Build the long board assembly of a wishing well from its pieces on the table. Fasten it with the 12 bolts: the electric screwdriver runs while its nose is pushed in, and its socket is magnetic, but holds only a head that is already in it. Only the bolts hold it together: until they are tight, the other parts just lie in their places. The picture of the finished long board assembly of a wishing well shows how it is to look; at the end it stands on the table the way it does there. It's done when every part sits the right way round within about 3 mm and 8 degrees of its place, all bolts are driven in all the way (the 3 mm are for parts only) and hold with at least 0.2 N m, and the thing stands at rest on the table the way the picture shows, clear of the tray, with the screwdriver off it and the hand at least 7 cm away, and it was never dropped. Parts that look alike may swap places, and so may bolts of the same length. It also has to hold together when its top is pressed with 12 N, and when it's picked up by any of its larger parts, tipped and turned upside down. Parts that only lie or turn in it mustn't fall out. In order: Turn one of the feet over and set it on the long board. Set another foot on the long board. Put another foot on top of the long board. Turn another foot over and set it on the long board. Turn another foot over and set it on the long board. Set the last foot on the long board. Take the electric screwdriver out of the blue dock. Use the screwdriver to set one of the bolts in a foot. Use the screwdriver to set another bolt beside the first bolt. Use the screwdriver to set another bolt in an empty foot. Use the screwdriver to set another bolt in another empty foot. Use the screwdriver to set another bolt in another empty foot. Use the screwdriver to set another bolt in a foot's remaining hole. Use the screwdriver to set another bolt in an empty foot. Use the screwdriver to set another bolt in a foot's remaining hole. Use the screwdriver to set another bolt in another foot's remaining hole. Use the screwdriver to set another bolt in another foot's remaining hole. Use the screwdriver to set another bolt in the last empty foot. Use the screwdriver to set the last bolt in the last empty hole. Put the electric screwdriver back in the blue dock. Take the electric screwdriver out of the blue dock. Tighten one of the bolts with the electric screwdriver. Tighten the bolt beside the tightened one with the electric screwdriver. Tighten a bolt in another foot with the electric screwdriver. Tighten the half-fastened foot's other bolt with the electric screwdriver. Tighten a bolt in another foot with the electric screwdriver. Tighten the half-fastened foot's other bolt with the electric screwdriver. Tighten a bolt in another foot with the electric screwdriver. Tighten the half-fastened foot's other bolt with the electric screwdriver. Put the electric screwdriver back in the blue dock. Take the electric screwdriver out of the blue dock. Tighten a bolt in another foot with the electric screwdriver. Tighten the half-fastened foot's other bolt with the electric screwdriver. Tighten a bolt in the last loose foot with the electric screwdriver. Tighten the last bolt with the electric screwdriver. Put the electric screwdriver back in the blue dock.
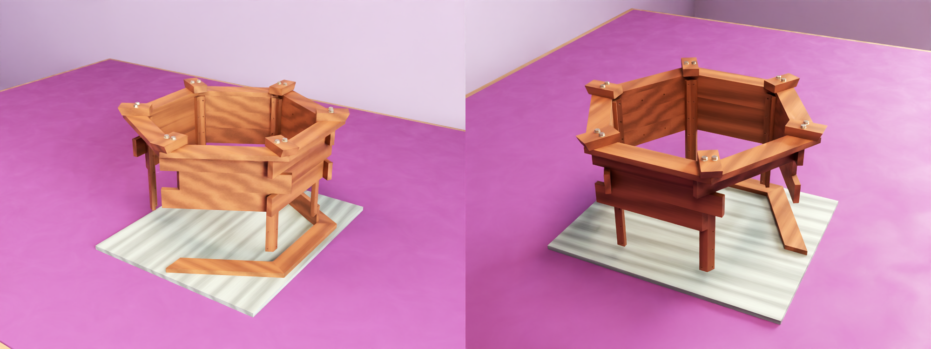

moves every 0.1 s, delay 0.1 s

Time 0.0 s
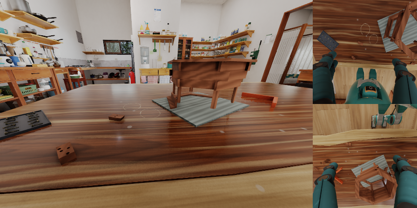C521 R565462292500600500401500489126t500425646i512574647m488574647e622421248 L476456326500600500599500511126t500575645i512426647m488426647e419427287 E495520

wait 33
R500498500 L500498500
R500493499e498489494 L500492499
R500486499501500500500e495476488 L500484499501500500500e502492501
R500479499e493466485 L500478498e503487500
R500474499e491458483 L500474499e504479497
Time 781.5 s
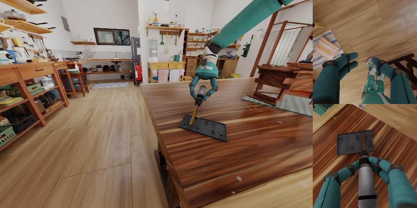C526 R544539353472582450415503553020t500480645i512517646m488518646e590449328 L351485189500600500520500598033t500526646i512476647m488476646e398446134 E456525

R499499499
R499499499
R499499498
R499500498
R499500499
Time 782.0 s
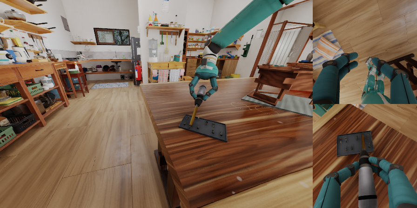C526 R544539353472582450415503553020t500480645i512517646m488518646e590448328 L351485189500600500520500598033t500526646i512476647m488476646e398446134 E456525

hold
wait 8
R500500500499500499500
R500502500498500500500
R500504501496502499500
R500505501493504495500
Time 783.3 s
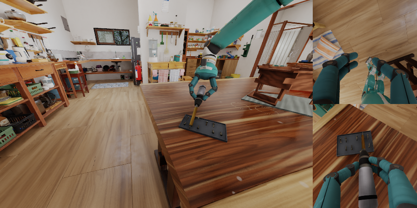C526 R544539353472581449416505554020t500480644i512517646m488518646e589449328 L351485189500600500520500598033t500526646i512476647m488476646e398446134 E456525

R500505501493503496500
R500505500497499504500
R501504499502495511500
R501503499505494513500
R500503499503496510500
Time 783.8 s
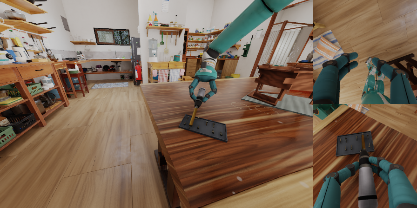C526 R545542354468577445415502552020t500480644i512517646m488518646e586452331 L351485189500600500520500598033t500526646i512476647m488476646e398446134 E456525

R499504499497500502500
R499505499493502496500
R499506499493502496500
R499505499494501498500i500482493
R499503498
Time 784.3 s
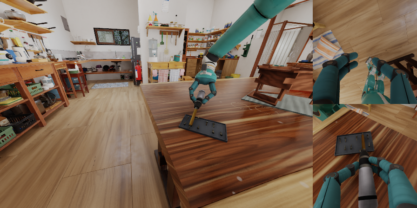C526 R545544354467573440415504553020t500480644i512517646m488518646e583454333 L351485189500600500520500598033t500526646i512476647m488476646e398446134 E456525

R499501498
R501499500
R501498502
R501496503
R502494506
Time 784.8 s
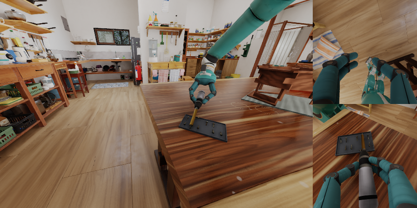C526 R545544355467572439415505553020t500480644i512517646m488518646e582456334 L351485189500600500520500598033t500526646i512476647m488476646e398446134 E456525

R503492509
R502491512
R500492515
R499494514
R500497508
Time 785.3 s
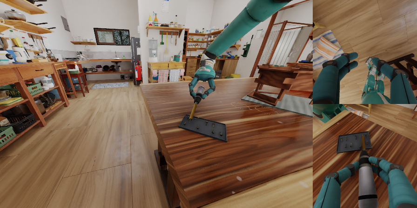C526 R546540361467572439415505553020t500480644i512517646m488518646e580457335 L351485189500600500520500598033t500526646i512476647m488476646e398446134 E456525

hold
hold
hold
hold
hold
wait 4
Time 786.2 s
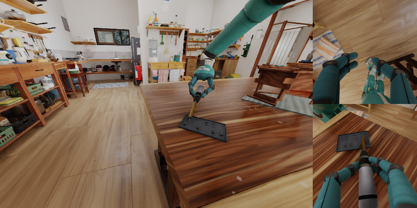C526 R546540362467572439415505553020t500480644i512517646m488518646e578458335 L351485189500600500520500598033t500526646i512476647m488476646e398446134 E456525

hold
hold
hold
hold
hold
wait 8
